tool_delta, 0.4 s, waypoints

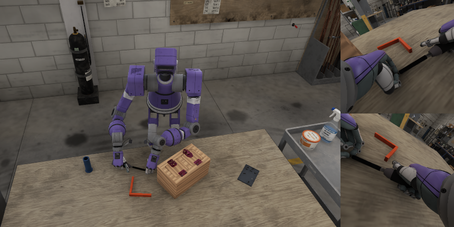R -271 1397 1072, 9 100 -1, -1 -1 -100, 0, tips 65 96 78, 21 30 72, 6 27 61, -11 25 59. L -109 1392 1058, -27 96 -1, 8 3 100, 0, tips 17 -39 104, 19 -57 107, 7 -43 72, -10 -41 64. Base. Camera 1386, 2 64 77, 100 -3 0

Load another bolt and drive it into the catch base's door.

R487499496500500500500t500499502i500500495m499503498r500503494 L500500500500500500501t500503501i499498501m500500500r500500500 B500500500
